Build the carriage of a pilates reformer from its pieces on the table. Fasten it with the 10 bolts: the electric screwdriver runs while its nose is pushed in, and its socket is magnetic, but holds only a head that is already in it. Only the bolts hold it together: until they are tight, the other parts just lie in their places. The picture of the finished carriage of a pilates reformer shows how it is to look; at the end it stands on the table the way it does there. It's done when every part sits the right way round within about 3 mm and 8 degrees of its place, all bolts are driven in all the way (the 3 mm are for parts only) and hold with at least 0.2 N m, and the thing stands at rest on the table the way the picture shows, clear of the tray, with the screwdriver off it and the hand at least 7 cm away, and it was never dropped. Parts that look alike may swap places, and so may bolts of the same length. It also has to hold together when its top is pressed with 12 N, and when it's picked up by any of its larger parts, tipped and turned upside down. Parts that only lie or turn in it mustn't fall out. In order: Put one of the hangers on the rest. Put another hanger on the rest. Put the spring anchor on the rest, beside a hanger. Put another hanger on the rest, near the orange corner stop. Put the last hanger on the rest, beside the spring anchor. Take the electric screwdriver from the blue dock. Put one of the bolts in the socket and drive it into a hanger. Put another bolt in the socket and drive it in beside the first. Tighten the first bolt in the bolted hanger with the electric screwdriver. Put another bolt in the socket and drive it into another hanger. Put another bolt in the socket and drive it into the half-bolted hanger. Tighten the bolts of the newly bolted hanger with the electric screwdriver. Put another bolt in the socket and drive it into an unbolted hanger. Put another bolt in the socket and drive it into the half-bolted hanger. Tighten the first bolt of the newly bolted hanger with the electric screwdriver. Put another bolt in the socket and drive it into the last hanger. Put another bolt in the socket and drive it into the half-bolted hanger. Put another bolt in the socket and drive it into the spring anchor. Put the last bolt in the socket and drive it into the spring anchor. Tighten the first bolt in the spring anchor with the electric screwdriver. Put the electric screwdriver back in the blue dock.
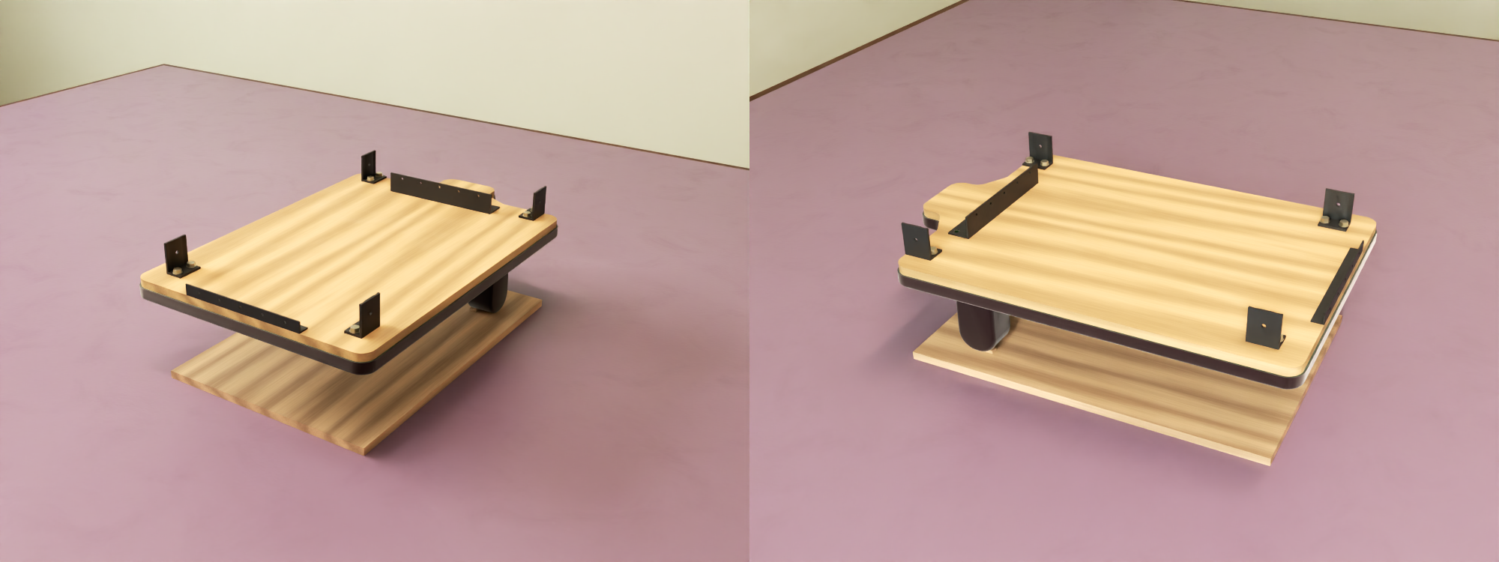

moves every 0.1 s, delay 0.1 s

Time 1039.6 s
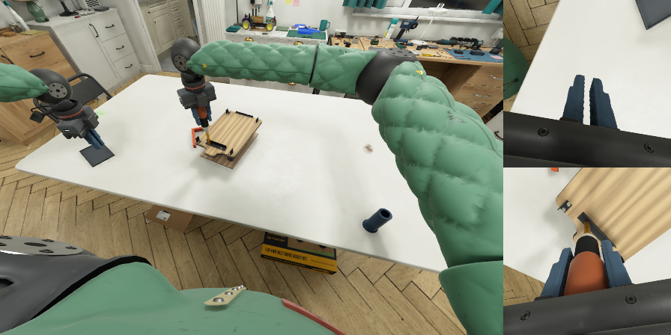C550 R456599393501600503584498554034e576541352 L363611372499600500491500600008e319495269

hold
hold
R500497499
R500494499500499500500
R501493498
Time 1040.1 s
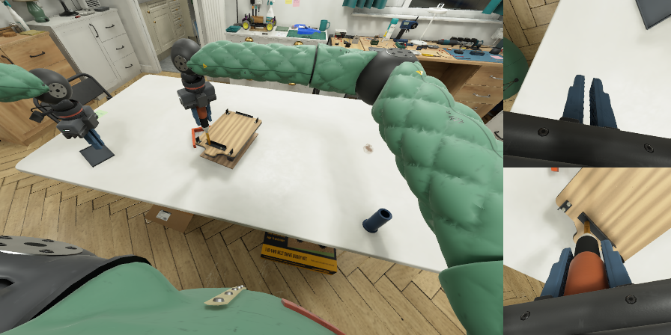C550 R456599393501600503584498554034e576541352 L363611372499600500491500600008e319495269

R501493498501498500500
R501493498
R501495499500501500500
R500496499
R500495499500500501500
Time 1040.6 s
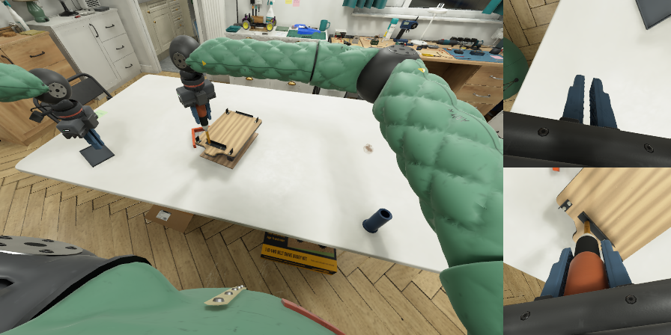C550 R456597393501600503583497555034e576540352 L363610372499600500491500600008e319495268

hold
hold
hold
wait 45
R501495499
R501491499
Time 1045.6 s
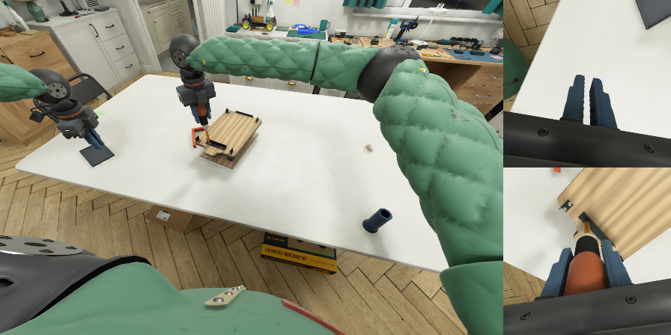C550 R455596393501600503583498555034e576540352 L363611372499600500491500600008e319495268

R500485498500499500500
R498478498500497500500
R495473499500493500500
R491473500499488500500
R488477502499483501500
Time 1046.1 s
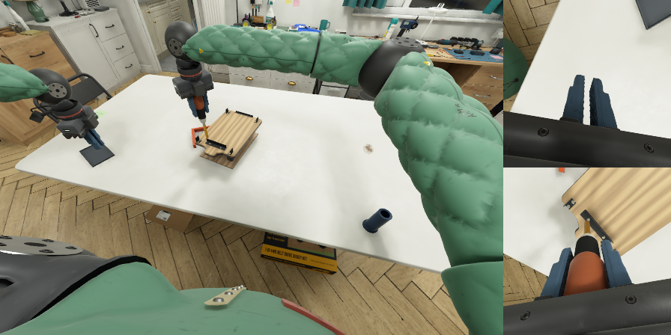C550 R455590393501600503582498558034e575536352 L363611372499600500491500600008e319495268

R485486503499479501500
R484495504500478501500
R486503503500481501500
R491508502500487501500
R495510500500493501500
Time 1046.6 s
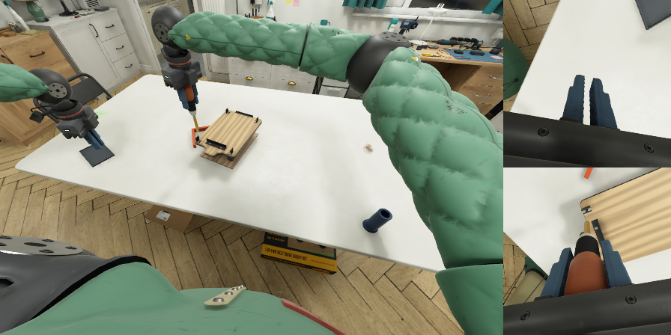C550 R447584395499600501555500584034e568535352 L363611372499600500491500600008e319495268

R498509498500497501500
R500507498
R501504499
R501500499
hold
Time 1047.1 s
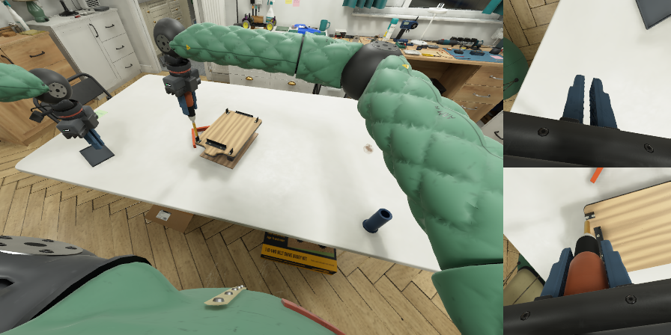C550 R445589395497600500549501587034e566539353 L363611372499600500491500600008e319495268

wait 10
R501499498
R500503499
R499507499
R500509499500501500500
R501508500
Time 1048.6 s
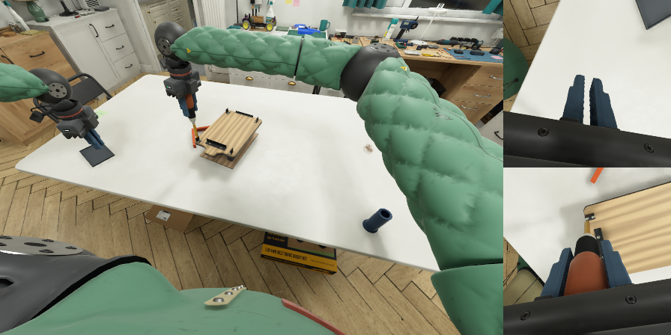C550 R445591395497600500549501587034e566540353 L363611372499600500491500600008e319495268

R501507500
R500505499500501500500
R500503498
R501501498501501500500
R501501499
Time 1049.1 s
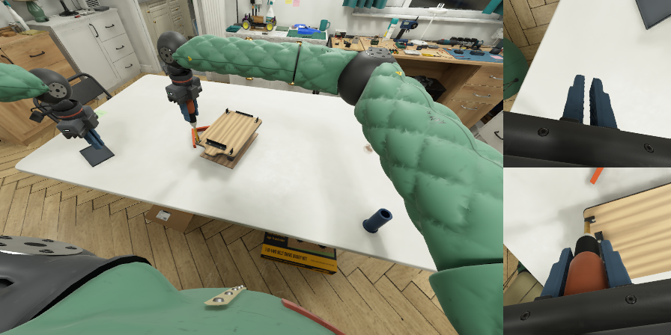C550 R444596396498600500550501586034e566542353 L363611372499600500491500600008e319495268

R501501499500501500500
R501500498
R501499498500501500500
R501498499
R500498500500501500500
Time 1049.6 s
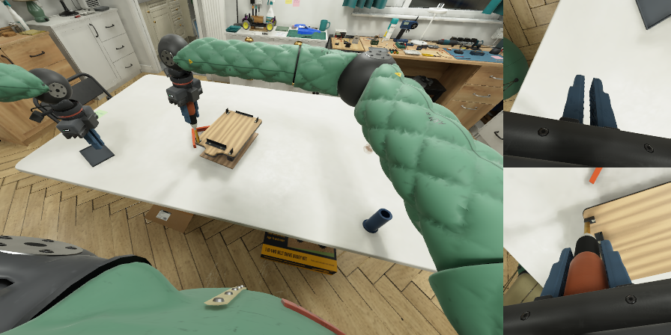C550 R444597396498600501552501586034e566543353 L363611372499600500491500600008e319495268

hold
R500499498
R501499498500501500500
R501500499
R501506499500501500500
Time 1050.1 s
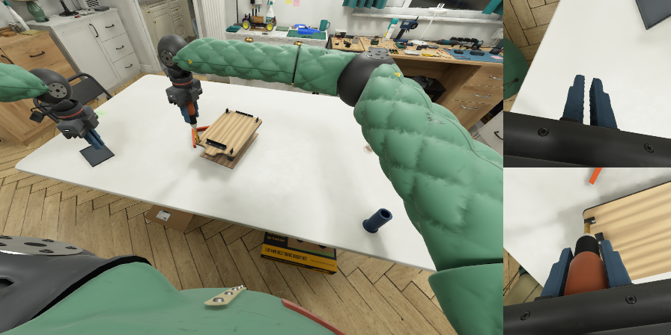C550 R444598396498600501553501585034e566543353 L363611372499600500491500600008e319495268

R500510499
R500503499500501500500
R501495500
R501495499500502501500
R501499498501499500500
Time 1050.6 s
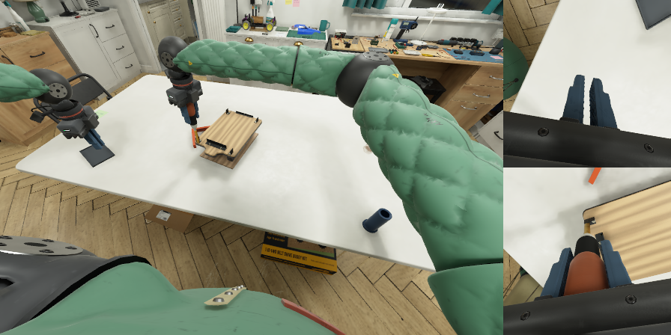C550 R444598396498600500554501584034e565543353 L363611372499600500491500600008e319495269

hold
hold
hold
hold
hold
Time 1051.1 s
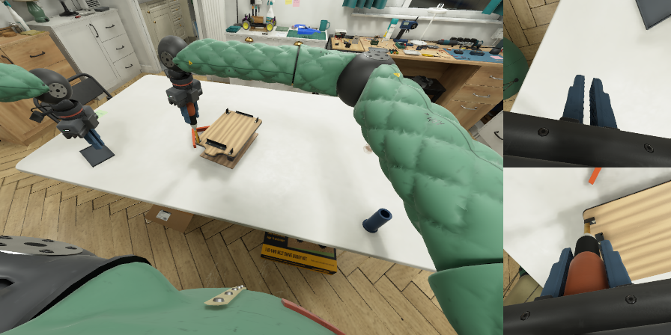C550 R444598396498600501553500585034e566543353 L363611372499600500491500600008e319495269

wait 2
R500498499
R500497499500499500500
R501496499
R501495499500498500500
R501495499500499500500
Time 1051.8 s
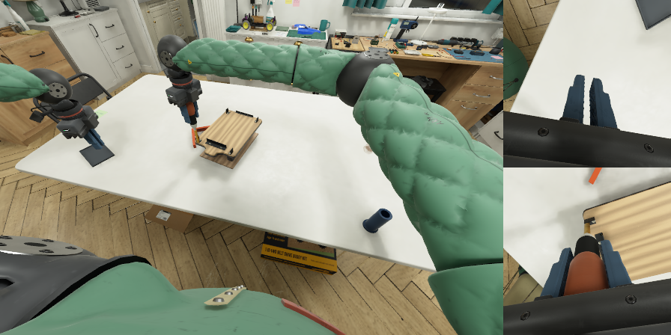C550 R444598396498600501553500585034e565543353 L363611372499600500491500600008e319495268

R501494499500501500500
R501494499
R501495498501500500500
R501496498
hold
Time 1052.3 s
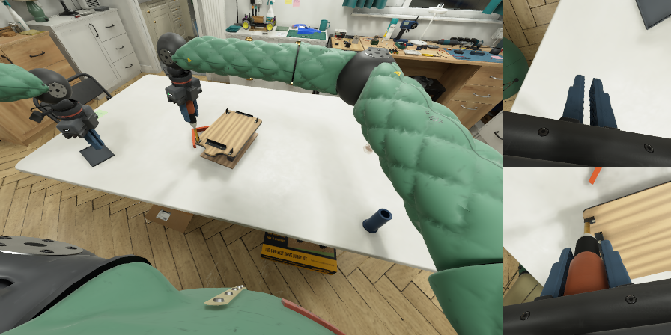C550 R444597396498600501552500585034e565542353 L363611372499600500491500600008e319495268

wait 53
R501498499
R500499499
R500500499
R500500499
R501499499
